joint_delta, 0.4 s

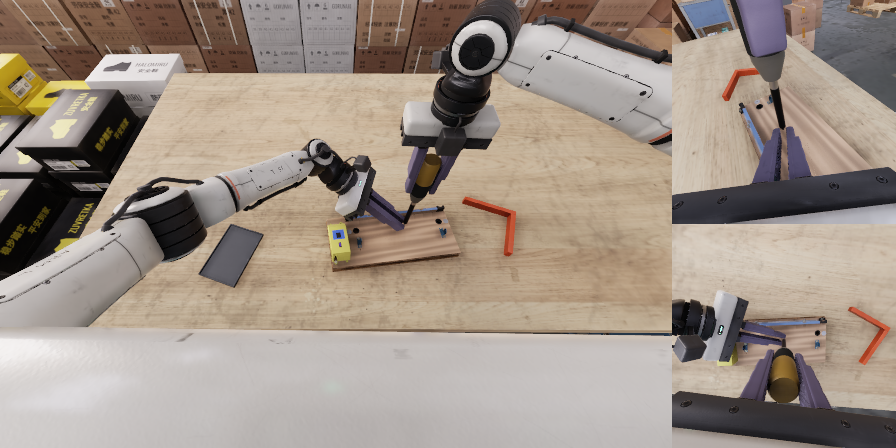R joints 79 37 -79 98 82 -96 63, 474 -162 194, 1 0 -100, -5 -100 0, 34. L joints 57 1 -79 42 -64 59 -88, 478 -147 49, -22 -76 -61, -96 27 0, 10. Torso joints 405. Base. Camera 138 1 599, 52 1 -86, 1 -100 0

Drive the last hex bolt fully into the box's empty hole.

R501500501501501499501490 L501571485625477442586501 B500500500
